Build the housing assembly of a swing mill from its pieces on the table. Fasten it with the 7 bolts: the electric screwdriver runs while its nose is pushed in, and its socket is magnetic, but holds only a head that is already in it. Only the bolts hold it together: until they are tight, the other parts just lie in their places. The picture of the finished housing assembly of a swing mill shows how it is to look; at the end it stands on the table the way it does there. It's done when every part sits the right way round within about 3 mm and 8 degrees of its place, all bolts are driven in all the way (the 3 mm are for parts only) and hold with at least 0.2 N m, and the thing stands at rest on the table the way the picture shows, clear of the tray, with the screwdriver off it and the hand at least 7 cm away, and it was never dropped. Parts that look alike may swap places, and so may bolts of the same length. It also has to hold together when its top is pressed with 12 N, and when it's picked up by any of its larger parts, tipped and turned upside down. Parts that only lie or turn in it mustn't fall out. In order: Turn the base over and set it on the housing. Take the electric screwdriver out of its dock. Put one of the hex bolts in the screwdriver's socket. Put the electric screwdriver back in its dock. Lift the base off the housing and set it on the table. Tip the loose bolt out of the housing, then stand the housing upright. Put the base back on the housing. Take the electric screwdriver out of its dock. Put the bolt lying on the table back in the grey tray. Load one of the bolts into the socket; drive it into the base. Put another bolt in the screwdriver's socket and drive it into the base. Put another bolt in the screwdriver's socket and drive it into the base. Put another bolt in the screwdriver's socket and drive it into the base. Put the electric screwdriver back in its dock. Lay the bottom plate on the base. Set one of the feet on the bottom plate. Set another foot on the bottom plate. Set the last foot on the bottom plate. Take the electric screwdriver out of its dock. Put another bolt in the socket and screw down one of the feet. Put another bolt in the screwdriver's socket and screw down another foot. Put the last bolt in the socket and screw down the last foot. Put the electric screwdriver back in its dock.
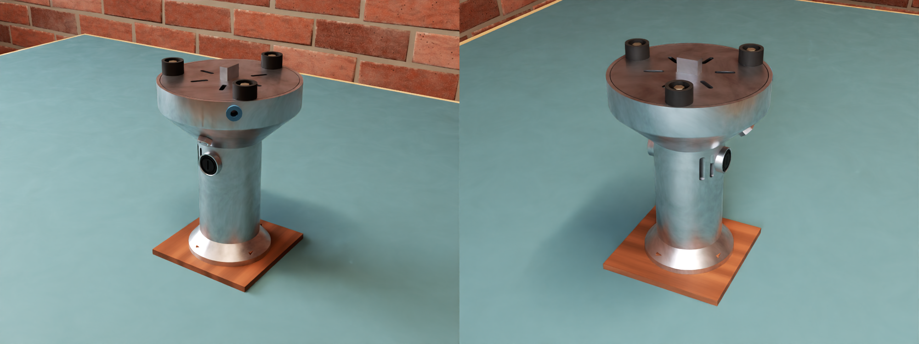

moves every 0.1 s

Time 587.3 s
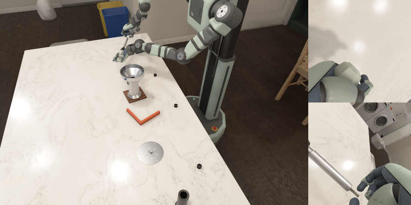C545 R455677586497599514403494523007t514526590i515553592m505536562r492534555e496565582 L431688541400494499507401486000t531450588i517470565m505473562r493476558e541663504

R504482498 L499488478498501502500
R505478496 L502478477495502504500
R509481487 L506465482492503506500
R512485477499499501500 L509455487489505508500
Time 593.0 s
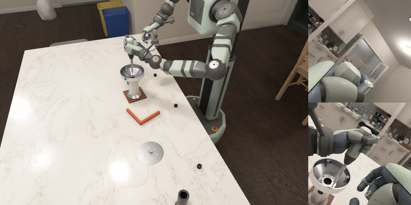C545 R492647509495593464406483472007t514526590i515553592m505536562r492534555e519550569 L465632499466478592591517538000t531449588i517470565m505473562r493476558e566638437

hold
L501500501
hold
L501501502
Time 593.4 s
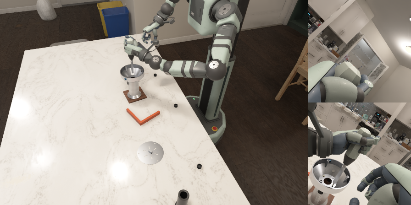C545 R492647509495593464406483472007t514526590i515553592m505536562r492534555e519550569 L465633499466478592591517538000t531449588i517470565m505473562r493476558e566638437

L500501502
hold
hold
L501500502
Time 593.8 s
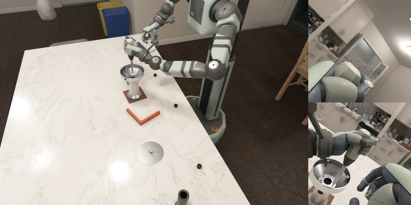C545 R492647509495593464406483472007t514526590i515553592m505536562r492534555e519550569 L465634499466478592591517538000t531449588i517470565m505473562r493476558e566639438

L502501502
L502501501
L501500501
L501501501
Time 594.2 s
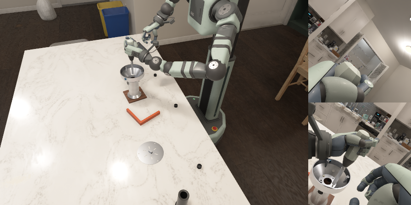C545 R492647509495593464406483472007t514526590i515553592m505536562r492534555e519550569 L465635499466478592591517538000t531449588i517470565m505473562r493476558e566639438

L501501501i500494477
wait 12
Lm501490484
hold
hold
hold
hold
hold
hold
hold
L501499502m500490483
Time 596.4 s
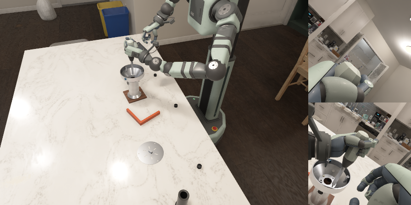C545 R492647509495593464406483472007t514526590i515553592m505536562r492534555e519550569 L465635499466478591591517538000t531449588i517470565m505473562r493476558e566639438

L501502502
L501504502
L501504501
L501504501
